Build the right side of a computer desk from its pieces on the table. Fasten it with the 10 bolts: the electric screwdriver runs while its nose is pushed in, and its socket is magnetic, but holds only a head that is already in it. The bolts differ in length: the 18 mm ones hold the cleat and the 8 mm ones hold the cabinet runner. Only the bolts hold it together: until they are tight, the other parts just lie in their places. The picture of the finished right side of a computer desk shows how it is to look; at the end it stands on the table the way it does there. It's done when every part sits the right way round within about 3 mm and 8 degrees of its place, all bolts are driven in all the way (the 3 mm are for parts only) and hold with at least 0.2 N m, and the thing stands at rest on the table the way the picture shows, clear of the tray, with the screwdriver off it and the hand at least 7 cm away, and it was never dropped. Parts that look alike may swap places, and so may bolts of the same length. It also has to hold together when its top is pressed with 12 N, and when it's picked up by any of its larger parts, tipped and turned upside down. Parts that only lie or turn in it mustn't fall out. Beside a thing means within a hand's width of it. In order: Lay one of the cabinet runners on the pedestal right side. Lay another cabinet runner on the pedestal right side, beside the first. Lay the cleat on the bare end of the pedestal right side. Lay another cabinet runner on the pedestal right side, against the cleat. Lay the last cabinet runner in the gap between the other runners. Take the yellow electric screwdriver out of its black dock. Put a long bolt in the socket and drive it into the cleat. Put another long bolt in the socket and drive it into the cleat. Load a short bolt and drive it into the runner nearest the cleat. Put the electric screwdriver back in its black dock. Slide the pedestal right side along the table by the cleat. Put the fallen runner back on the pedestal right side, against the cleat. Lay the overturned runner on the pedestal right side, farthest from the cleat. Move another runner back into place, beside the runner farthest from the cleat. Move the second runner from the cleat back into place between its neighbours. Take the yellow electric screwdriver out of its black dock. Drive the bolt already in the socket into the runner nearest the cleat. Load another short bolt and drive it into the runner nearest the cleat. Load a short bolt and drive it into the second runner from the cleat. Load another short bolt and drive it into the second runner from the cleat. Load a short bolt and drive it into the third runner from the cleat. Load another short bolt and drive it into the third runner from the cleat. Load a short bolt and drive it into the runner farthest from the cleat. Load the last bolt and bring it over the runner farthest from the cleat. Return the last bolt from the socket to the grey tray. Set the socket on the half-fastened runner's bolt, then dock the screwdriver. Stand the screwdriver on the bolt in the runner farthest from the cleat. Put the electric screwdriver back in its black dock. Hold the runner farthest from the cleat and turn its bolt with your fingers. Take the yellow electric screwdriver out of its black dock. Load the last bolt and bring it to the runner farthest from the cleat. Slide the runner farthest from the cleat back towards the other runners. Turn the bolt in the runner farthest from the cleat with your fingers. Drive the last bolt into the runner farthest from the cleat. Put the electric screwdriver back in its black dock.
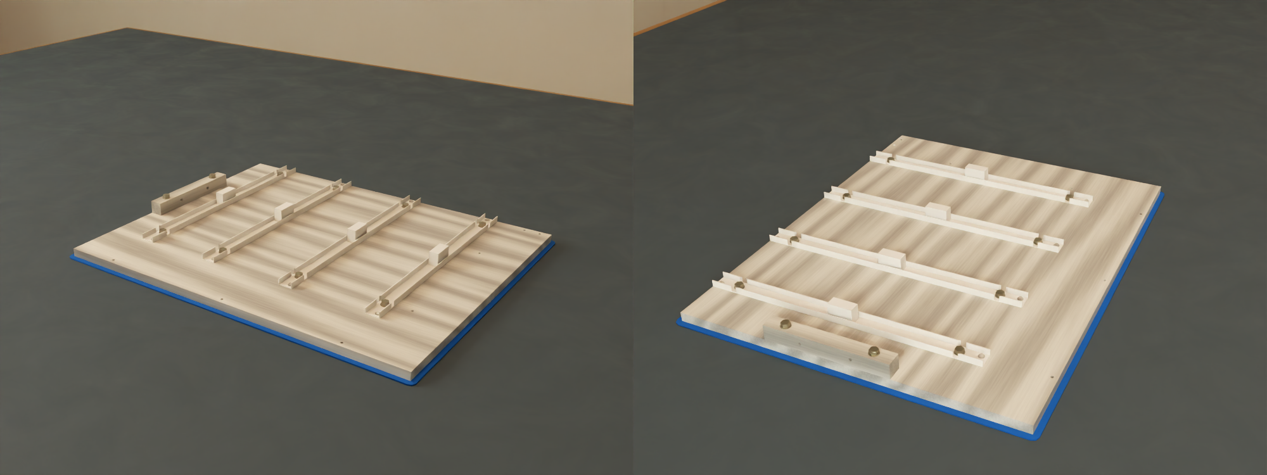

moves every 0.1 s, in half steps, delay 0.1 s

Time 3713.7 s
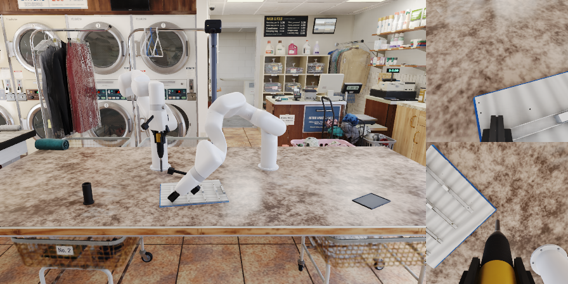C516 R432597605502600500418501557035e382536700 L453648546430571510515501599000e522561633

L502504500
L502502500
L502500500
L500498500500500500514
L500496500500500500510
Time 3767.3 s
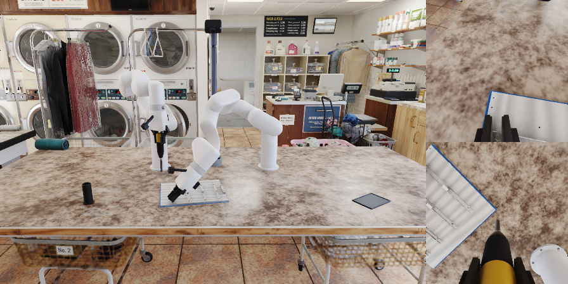C516 R432597605502600500418501557035e382536700 L453647546434571475464499593010e517558651

L498500501500494500500
L500500498
hold
hold
hold
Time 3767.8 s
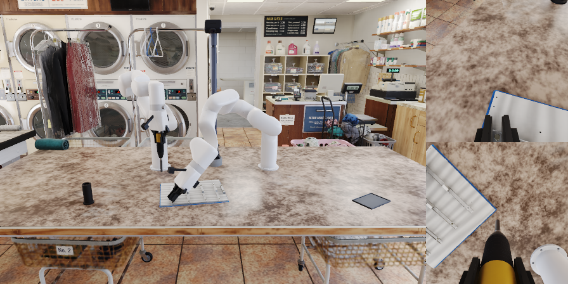C516 R432597605502600500418501557035e382536700 L453647546436571470457500590010e517559653

hold
L500500500500500500490
hold
L500502500
hold
L500504500
L500504500
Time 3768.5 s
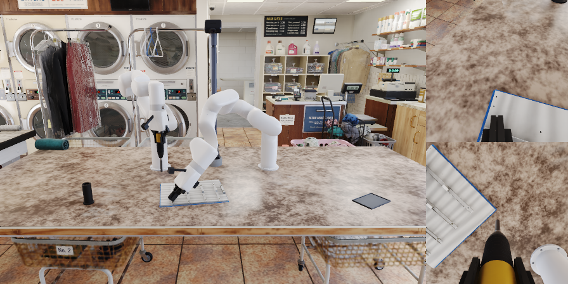C516 R432597605502600500418501557035e382536700 L453648546436571470457500590000e517559653

L500506500
L500504500
L500506500500502500500
L502508500500512500500e504498484
L502508500500528498500
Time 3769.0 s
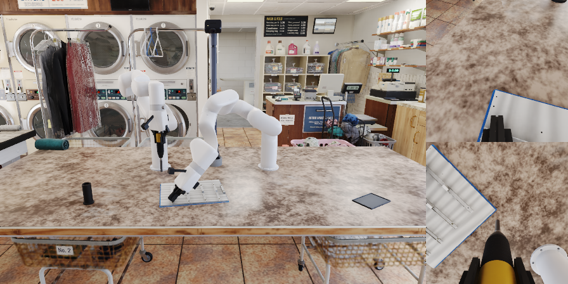C516 R432597605502600500418501557035e382536700 L453648546435571471459500591000e517559653

L500508500500536498500
L502508500500536500500
L501508502500538500500
L501508502500538498500
L501508502500538498500
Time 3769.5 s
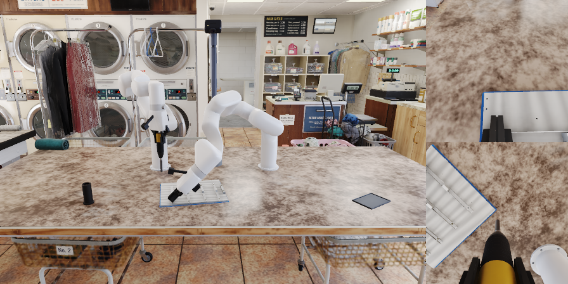C516 R432597605502600500418501557035e382536700 L453648546430571492490501599000e518560644

L501508502500538500500
L504508501502526500500
L502506500
L502504500
L501500502
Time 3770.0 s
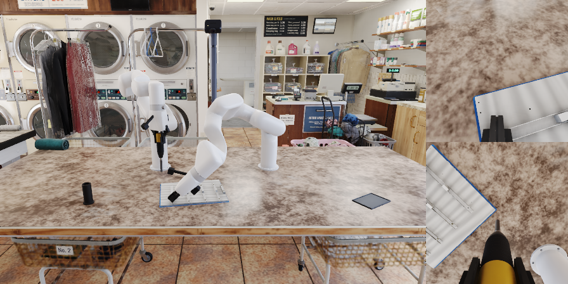C516 R432597605502600500418501557035e382536700 L453648546430570508512500599000e520563636

L501498502
L500498500500500500510
L500496500
L500494500
L498494500498488500500
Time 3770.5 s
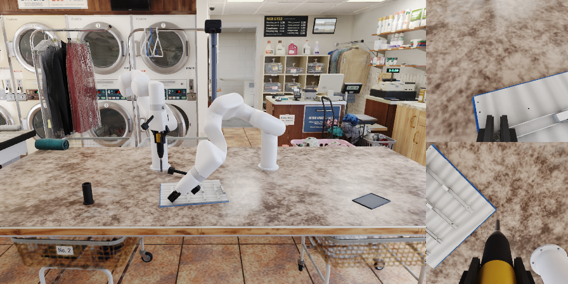C516 R432597605502600500418501557035e382536700 L453648547430571508511500599010e520563636

L499498498500472500500
L498500501500466500500
L502500499500464498500e495482538
L500498500500462500500
L500502500500462500500
